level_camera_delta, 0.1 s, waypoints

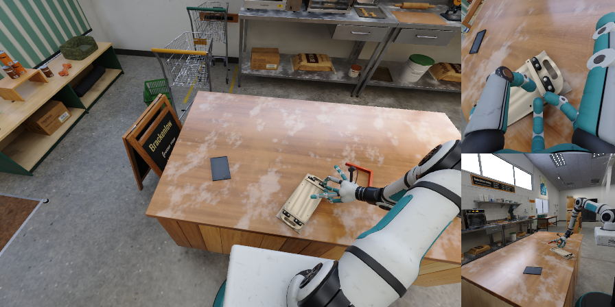R 449 856 476, -56 62 55, 44 79 -43, 21, tips 0 -19 133, 112 -37 130, 11 15 132, -11 15 132, -112 -36 130. Base. Camera 900, 0 78 62, 100 0 0

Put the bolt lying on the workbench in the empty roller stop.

R500479501500500500502t500499500i500500500m500500500r499501500l500500500 B500500500
